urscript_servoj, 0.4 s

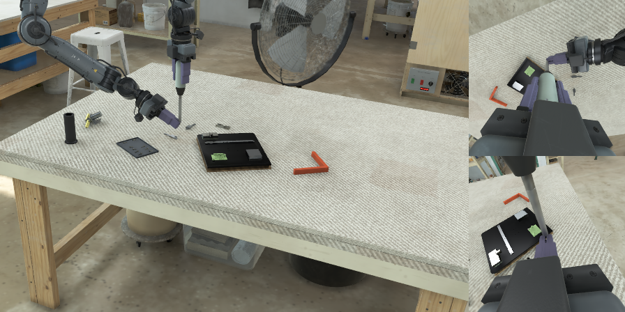R joints 12 22 -76 75 30 -12 36, 446 -9 916, 78 42 -46, 47 -88 0, 2. L joints 85 5 -112 82 -67 -2 77, 460 1 1083, 0 1 -100, -100 0 0, 35. Torso joints 680. Base. Camera 1841 -1016 1663, -65 61 -45, 66 75 6
servoj([0.2179, 0.3770, -1.3227, 1.3118, 0.5296, -0.2061, 0.6204]) # right
rq_move(251) # right
servoj([1.4845, 0.0885, -1.9624, 1.4273, -1.1729, -0.0301, 1.3480]) # left
rq_move(160) # left
set_torso([0.680])
set_base([0.000, 0.000, 0.0000])

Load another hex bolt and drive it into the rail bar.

servoj([0.2409, 0.3895, -1.3526, 1.3066, 0.5229, -0.1916, 0.6393]) # right
rq_move(255) # right
servoj([1.4825, 0.0863, -1.9641, 1.4224, -1.1714, -0.0311, 1.3459]) # left
rq_move(254) # left
set_torso([0.682])
